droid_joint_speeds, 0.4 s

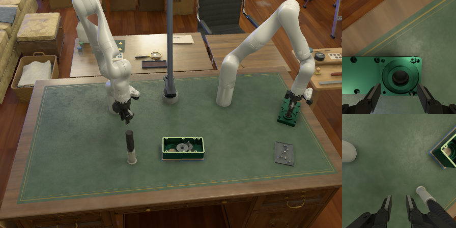R joints -43 13 -62 124 15 51 100, 330 -274 192, 0 0 -100, 78 62 0, 29. L joints -63 31 0 116 1 33 5, 237 675 71, -1 0 -100, 84 -54 -1, 71. Camera 1457 -208 1349, -70 10 -71, 12 99 2

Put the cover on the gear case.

[0.00, 0.00, 0.00, 0.00, 0.00, 0.00, 0.00, 0.66, 0.01, 0.13, -0.01, 0.02, -0.02, -0.16, 0.00, 0.17]
